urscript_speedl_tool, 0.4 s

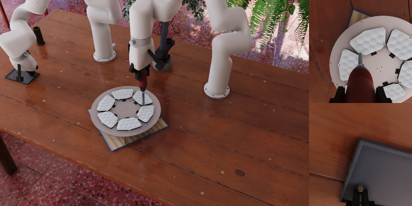R -645 983 1231, 3 94 34, -100 0 8, 2. L -52 762 944, -1 100 -1, -65 -1 -76, 36. Camera 1015, 0 70 71, 100 0 0

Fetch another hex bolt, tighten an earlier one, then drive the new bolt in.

speedl(in_tool([0.021, -0.100, -0.108, 0.28, 0.10, -0.52]), a=5) # right
rq_move(255) # right
speedl(in_tool([0.000, 0.001, 0.015, 0.00, 0.00, 0.00]), a=5) # left
rq_move(255) # left
